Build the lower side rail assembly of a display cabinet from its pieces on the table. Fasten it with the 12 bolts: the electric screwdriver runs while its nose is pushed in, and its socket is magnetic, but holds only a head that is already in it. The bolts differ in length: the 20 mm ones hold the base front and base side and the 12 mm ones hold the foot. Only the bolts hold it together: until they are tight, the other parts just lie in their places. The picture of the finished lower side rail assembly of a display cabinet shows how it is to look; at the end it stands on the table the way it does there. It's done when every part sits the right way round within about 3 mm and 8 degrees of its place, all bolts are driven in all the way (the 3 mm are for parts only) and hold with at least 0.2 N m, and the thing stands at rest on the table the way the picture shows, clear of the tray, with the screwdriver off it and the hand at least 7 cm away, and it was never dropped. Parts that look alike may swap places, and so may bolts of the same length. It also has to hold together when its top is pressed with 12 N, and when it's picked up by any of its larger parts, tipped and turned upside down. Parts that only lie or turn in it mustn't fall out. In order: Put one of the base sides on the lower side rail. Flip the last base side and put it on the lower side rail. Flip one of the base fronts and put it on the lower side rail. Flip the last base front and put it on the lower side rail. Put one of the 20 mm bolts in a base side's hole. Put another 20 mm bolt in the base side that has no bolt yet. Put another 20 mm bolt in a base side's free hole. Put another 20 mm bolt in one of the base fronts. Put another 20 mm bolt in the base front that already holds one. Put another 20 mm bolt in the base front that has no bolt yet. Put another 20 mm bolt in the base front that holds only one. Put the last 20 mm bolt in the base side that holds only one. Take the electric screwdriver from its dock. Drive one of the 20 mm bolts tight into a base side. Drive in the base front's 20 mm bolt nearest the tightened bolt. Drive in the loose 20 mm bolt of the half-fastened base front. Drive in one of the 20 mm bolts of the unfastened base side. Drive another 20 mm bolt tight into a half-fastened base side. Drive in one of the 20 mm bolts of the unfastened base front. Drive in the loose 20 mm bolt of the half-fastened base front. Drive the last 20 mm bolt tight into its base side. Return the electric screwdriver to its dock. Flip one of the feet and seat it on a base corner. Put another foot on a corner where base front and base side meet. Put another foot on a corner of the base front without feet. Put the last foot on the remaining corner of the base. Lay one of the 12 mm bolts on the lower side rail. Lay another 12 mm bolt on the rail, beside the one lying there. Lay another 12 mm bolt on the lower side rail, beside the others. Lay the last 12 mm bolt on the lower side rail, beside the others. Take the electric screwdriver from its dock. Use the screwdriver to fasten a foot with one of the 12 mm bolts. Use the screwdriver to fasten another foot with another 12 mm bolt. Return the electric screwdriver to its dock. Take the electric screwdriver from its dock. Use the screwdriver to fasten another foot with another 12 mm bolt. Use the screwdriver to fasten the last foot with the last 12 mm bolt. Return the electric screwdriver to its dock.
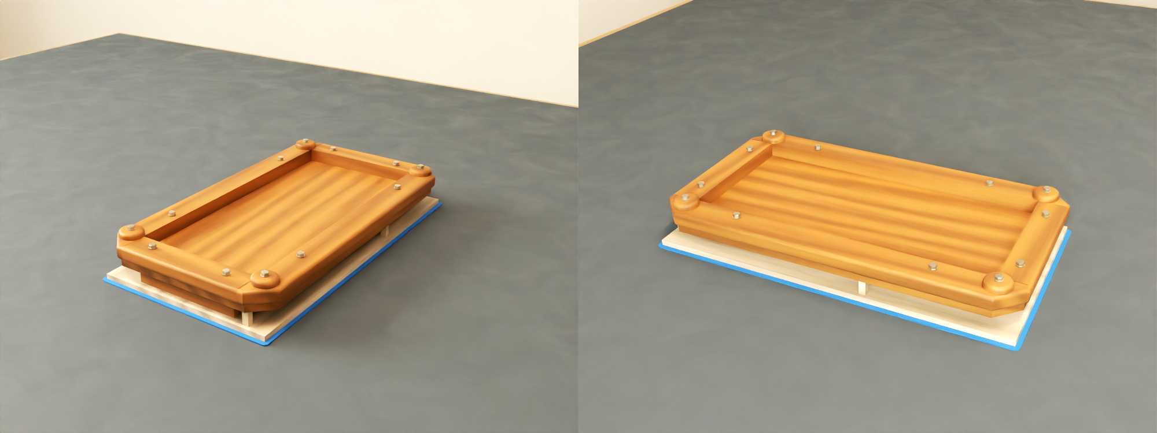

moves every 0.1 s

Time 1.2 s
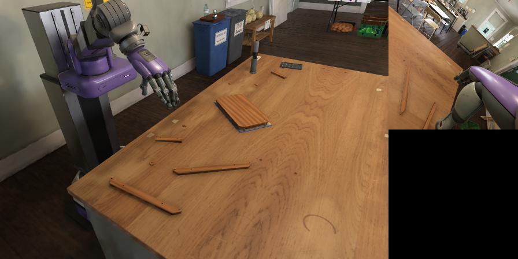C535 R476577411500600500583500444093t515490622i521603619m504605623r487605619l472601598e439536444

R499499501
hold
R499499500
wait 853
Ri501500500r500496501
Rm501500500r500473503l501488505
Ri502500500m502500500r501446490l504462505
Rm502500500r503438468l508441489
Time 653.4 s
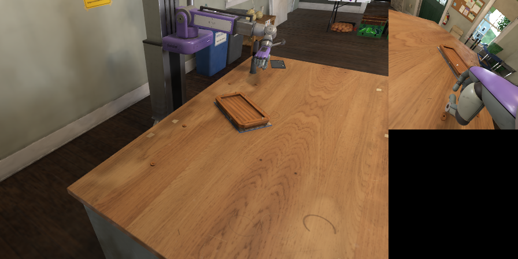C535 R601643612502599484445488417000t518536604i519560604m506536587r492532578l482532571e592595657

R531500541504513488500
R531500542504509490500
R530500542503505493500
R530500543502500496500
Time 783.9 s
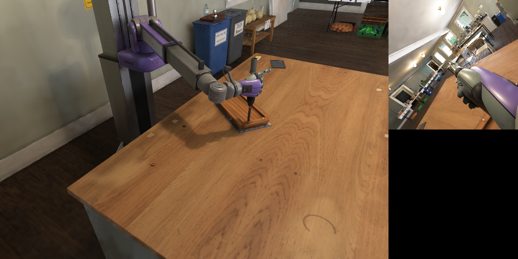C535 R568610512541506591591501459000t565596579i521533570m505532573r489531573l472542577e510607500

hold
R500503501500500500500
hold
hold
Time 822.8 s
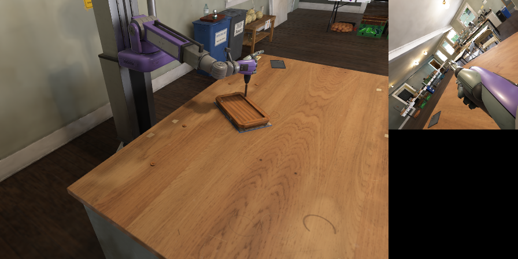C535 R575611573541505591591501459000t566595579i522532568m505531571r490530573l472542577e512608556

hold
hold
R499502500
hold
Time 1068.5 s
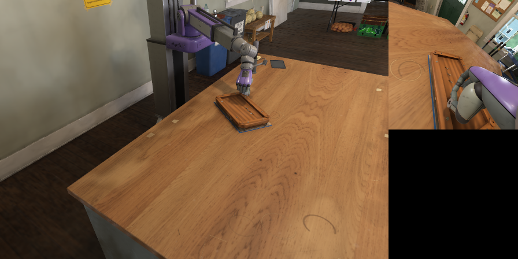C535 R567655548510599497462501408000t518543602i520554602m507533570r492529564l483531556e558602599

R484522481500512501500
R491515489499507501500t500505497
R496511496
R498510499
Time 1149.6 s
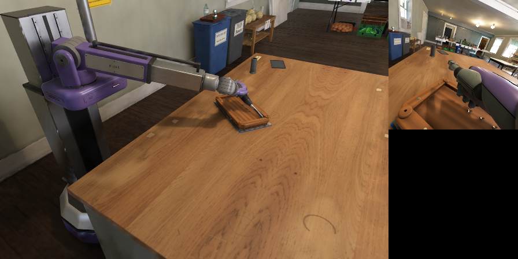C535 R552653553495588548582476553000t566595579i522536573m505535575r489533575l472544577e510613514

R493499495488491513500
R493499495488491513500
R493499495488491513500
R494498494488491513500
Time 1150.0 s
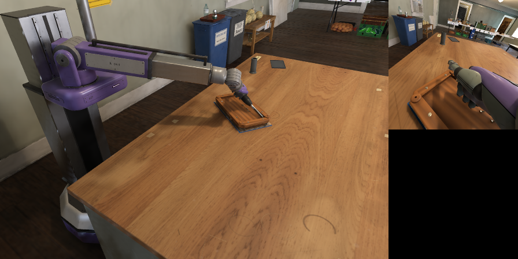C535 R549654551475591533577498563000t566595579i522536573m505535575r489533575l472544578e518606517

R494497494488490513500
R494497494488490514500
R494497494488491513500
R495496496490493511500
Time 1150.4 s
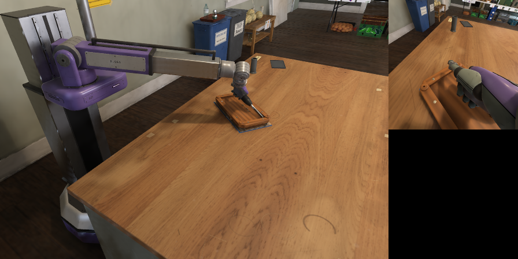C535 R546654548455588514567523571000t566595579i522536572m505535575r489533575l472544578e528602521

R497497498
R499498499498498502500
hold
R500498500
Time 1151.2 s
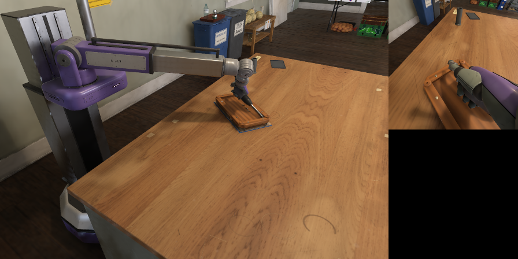C535 R545653547448585505561533572000t566595579i522536572m505535575r489533575l472544578e531600522

R500496498
R500495499
R500495498
hold
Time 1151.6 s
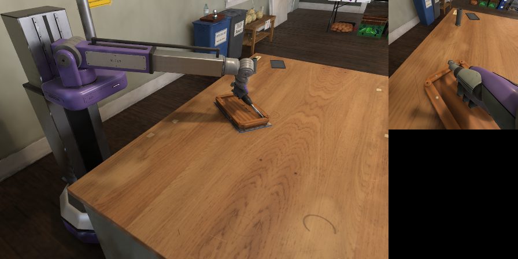C535 R545653546447585505561533572000t566595579i522536572m505535575r489533575l472544578e531600522

R499496498
Ri500500496
R500496499
hold
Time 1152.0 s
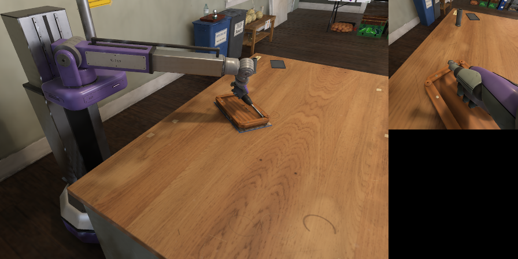C535 R545652546447585505560533573000t566595579i522536572m505535575r489533575l472544578e531599522

hold
hold
hold
hold
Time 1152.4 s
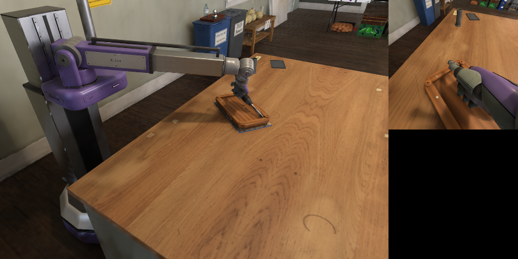C535 R545652546447585505560533573000t566595579i522536572m505535575r489533575l472544578e531599522

hold
R499497500
R497496502
R495495504
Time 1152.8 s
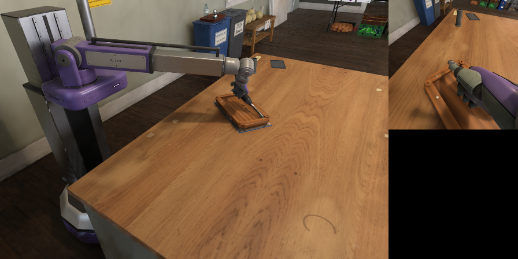C535 R545652546447585505560533573000t566595579i522536572m505535575r489533575l472544578e531599522

R493493505i500500495
R491490504
R489487504
R490489503
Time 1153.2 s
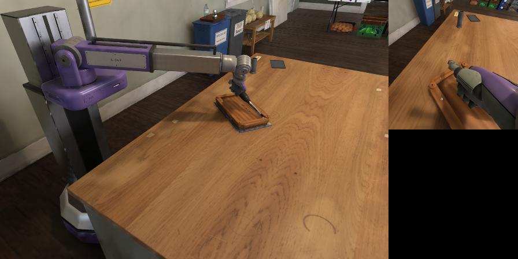C535 R541649548448585505561533572000t566595579i522536572m505535575r489533575l472544578e528597524

R493493502
R497497500
hold
hold
hold
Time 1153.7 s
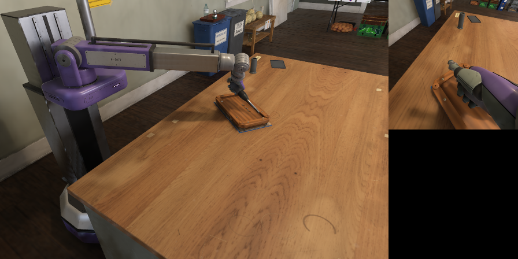C535 R540648548448585505561533572000t566595579i522536572m505535575r489532575l472544578e526596524

hold
R499498500500500498500
hold
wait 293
R499497499
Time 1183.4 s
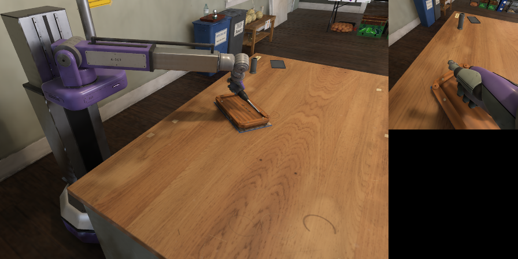C535 R540648548448585506561532572000t566595579i522536572m505535575r489532575l472544578e526596524

R499491499
R499484499
R498481497506500495500
R496484494514501489500
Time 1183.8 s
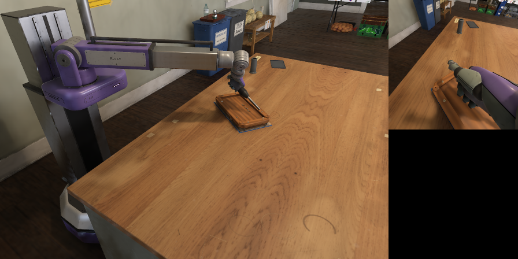C535 R540643548452587511562525574000t566595579i522536572m505535575r489532575l472544578e525592522

R495489492520502485500
R494493492523503482500
R496496494524504481500
R497499495524506480500
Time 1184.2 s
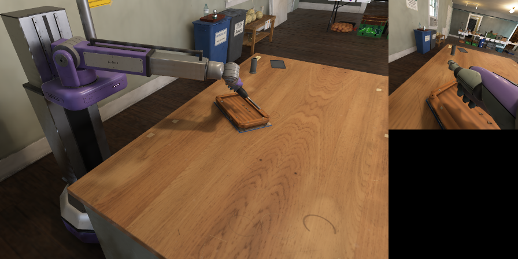C535 R539641546474588541567486573000t566595579i522536572m505535575r489532575l472544578e513598509

R499500498523508480500
R500501500523510480500
R502502503522512481500
R505502506521514481500
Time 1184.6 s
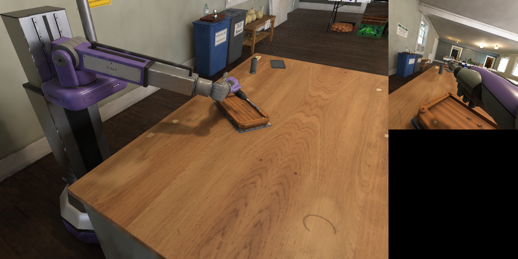C535 R541641547500575566567451556000t566595579i522536572m505535574r489532574l472544578e501613502

R508500509520516482500
R511499511519518483500
R515496512518520484500
R520494513517523485500r500500495l500499498
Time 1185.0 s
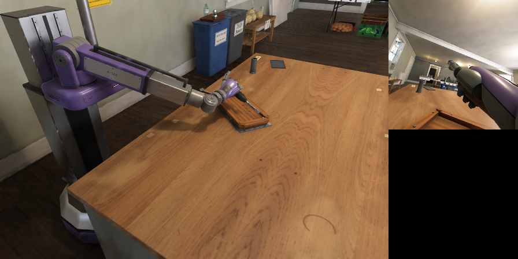C535 R549640552538548579561422517000t566595579i522536571m505535574r489532574l472544577e492629508

R523492513515523488500i500500496m500500495
R523493512513522491500r500500495
R518497509509516494500
R510504505505510497500i500500495
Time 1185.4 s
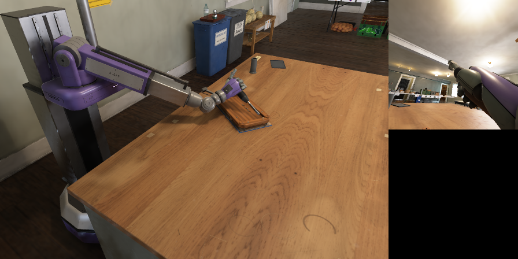C535 R558638556562530572553416489000t566595579i522535571m505534574r489532574l472544577e491638521

R504505502m501500495
hold
Rr500500495
Rm500500495
R499498500499500501500
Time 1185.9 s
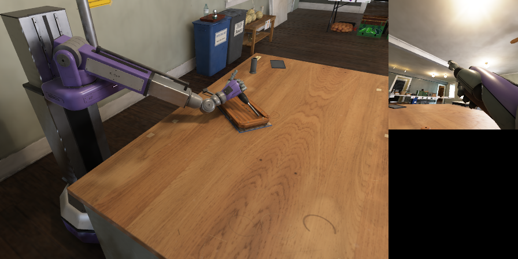C535 R559639556564528571552416487000t566595579i522535570m505534574r489532574l472543577e491640523

hold
Rl500499498
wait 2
Rm500500494r500500495
hold
R500500501498500499500
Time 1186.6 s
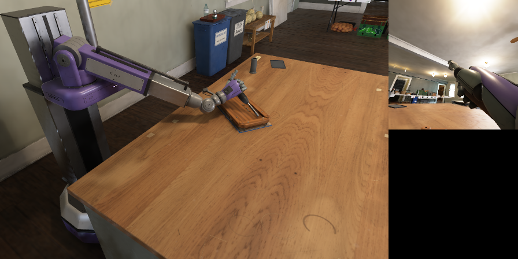C535 R559640556564529571553416487000t566595579i522535570m505534573r489531573l472543576e491640523

R502502502497499498500
R503504502496499498500
R504505501496499498500
R503504500497499498500
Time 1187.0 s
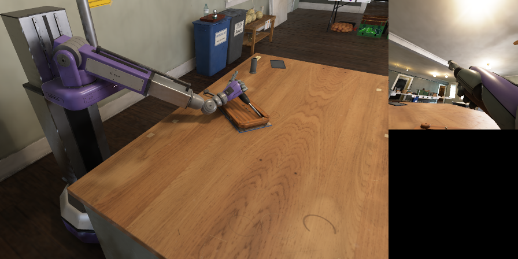C535 R560642557564530571551415490000t566595579i522535570m505534573r489531573l472543576e493642523

R502503499498499499500
R501501498
R501500498
R501499497
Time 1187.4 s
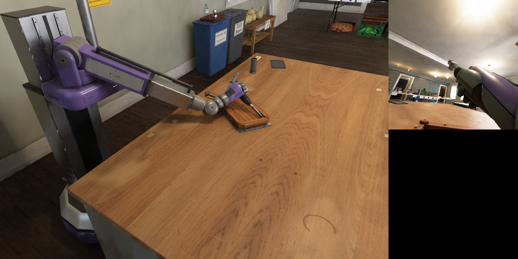C535 R562643557564530571550414491000t566595579i522535570m505534573r489531573l472543576e495643522

R502499497
hold
R500498499
hold
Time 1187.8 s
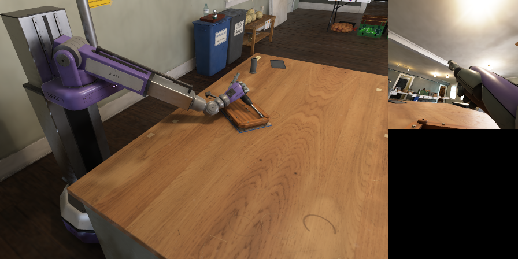C535 R562643556564530571550414492000t566595579i522535570m505534573r489531573l472543576e496643522

hold
hold
hold
hold
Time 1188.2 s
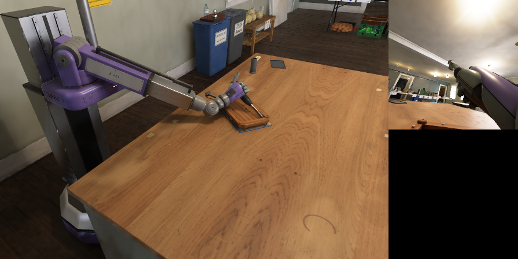C535 R562643556564530571550414492000t566595579i522535570m505534573r489531573l472543576e496643522

hold
R498500499496497504500
R497503500492493509500
R495505500489491512500
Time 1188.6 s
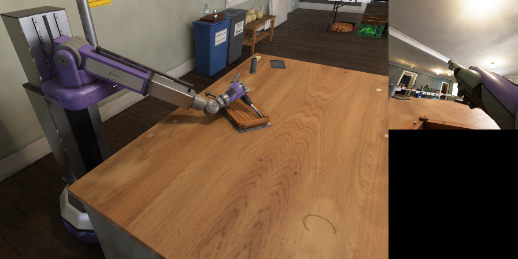C535 R562644556559537572555417498000t566595579i522535570m505534573r489531573l472543576e496640520

R494506499488491513500r500500495
R494505499488491514500
R494504499488490514500
R494504498487490514500
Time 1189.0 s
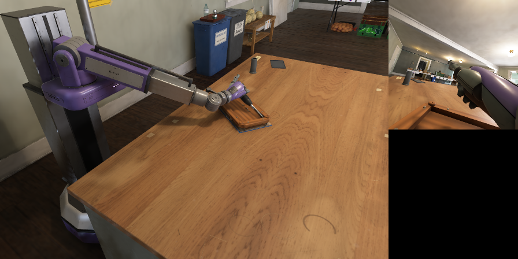C535 R559648556542558570569429518000t566595579i522535570m505534573r489531573l472543576e498631516

R493504497487491514500
R493503497488491514500
R493502496488490513500
R493503496488490513500
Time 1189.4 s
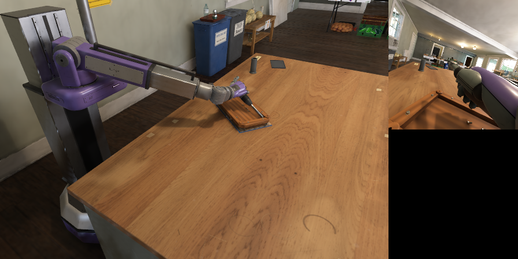C535 R556651555520575563577448538000t566595579i522535570m505534573r489531573l472543576e503622514

R493502496488491513500
R493502496488491514500
R493501496488491514500
R493500495488491514500i500500495
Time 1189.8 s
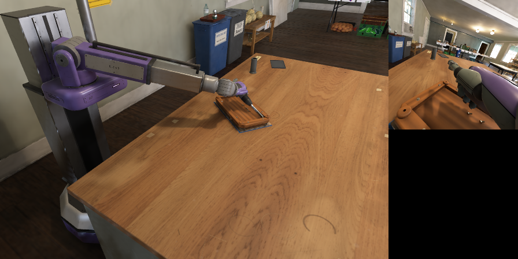C535 R553653554501585552579467552000t566595579i522535570m505534573r489531573l472543576e509614514

R493500495488490514500
R493499495488490513500
R493499495488491513500
R493498495488491513500
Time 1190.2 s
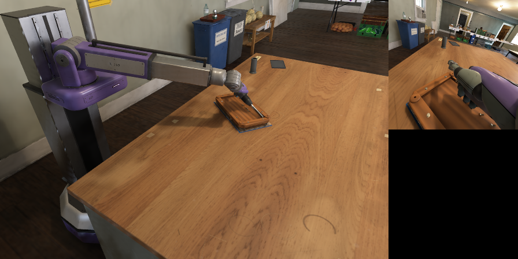C535 R549654551476591534575495566000t566595579i522535570m505534573r489531573l472543576e517607515

R493498495488491514500
R495498496492493510500
hold
hold
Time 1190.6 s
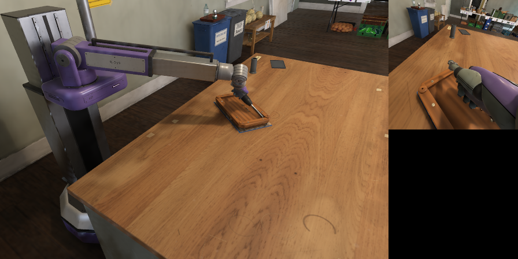C535 R547654549462590520568513572000t566595579i522534570m505534573r489531573l472543576e524604518

hold
hold
hold
R499497500
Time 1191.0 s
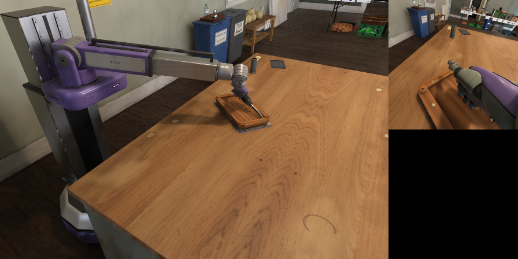C535 R547654549462590520568513573000t566595579i522534570m505534573r489531573l472543576e524604518

R499497499
R500496499
R500496498
R499496498
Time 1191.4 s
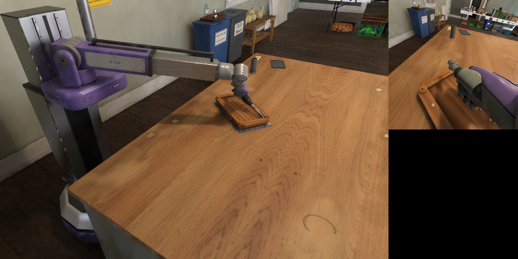C535 R547653549461590521568512573000t566595579i522534570m505534573r489531573l472543576e525603517

R499496498
R499496499
R500496499
hold
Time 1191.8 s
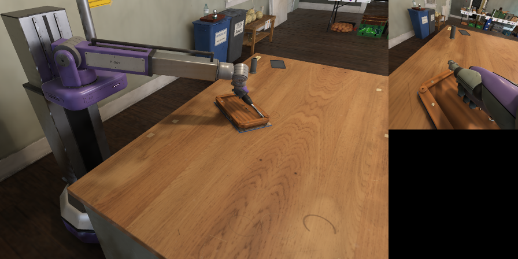C535 R547652548461590521568512573000t566595579i522534570m505534573r489531573l472543576e525603517

R500497499
hold
hold
R499498499
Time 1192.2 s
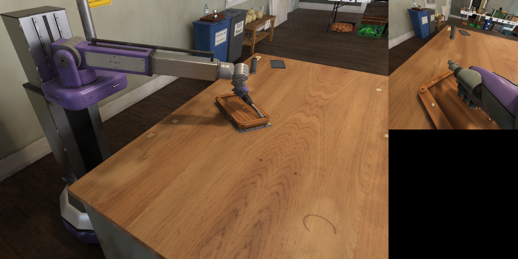C535 R547652548461590521568512573000t566595579i522534569m505534573r489531573l472543576e525602517

hold
hold
hold
R498497501
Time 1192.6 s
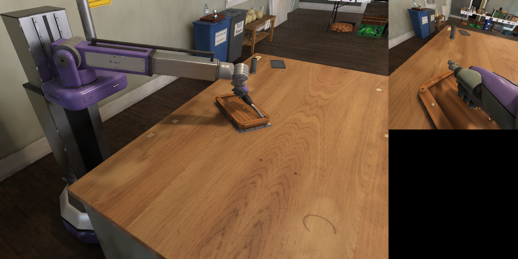C535 R547652548461590521567512573000t566595579i522534569m505534573r489531573l472543576e525602517

R496496503
R494494504
R493492504
R490490504
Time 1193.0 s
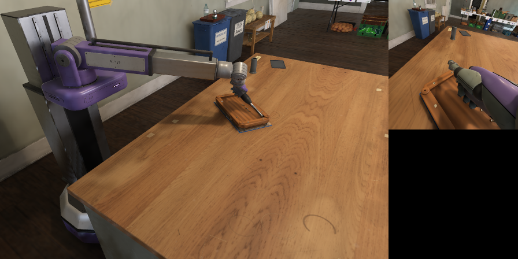C535 R545651549461590521568512573000t566595579i522534569m505534573r489531573l472543576e523601518

R488488504
R490490503
hold
R499497500
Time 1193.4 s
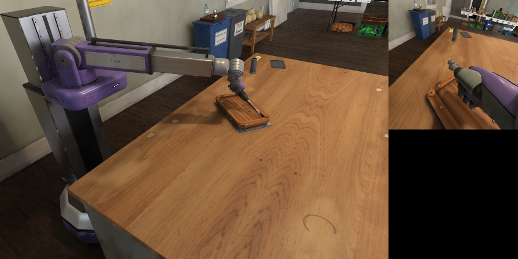C535 R542648551461590521568512573000t566595579i522534569m505534573r489531573l472543576e520599519

hold
hold
hold
hold
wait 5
